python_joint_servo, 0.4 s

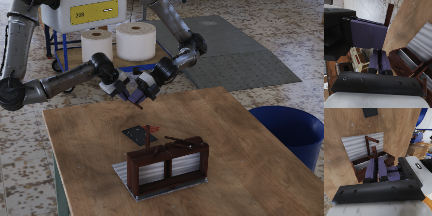R joints 31 32 -68 128 49 -73 79, 305 -4 323, 0 54 -84, 0 84 54, 7. L joints 22 35 -55 117 71 -51 50, 354 10 321, -1 -84 -55, 0 55 -84, 7. Torso joints 583. Base. Camera 1778 -906 1174, -71 52 -46, 58 81 2
right.servo_j([0.549, 0.556, -1.190, 2.234, 0.848, -1.280, 1.385])
right.gripper.move(0.007)
left.servo_j([0.382, 0.609, -0.957, 2.047, 1.241, -0.884, 0.875])
left.gripper.move(0.007)
torso.move(0.583)
base.move(0.000, 0.000, 0.000)

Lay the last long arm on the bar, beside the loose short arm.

right.gripper.move(0.000)
left.servo_j([0.383, 0.606, -0.958, 2.046, 1.239, -0.885, 0.877])
left.gripper.move(0.029)
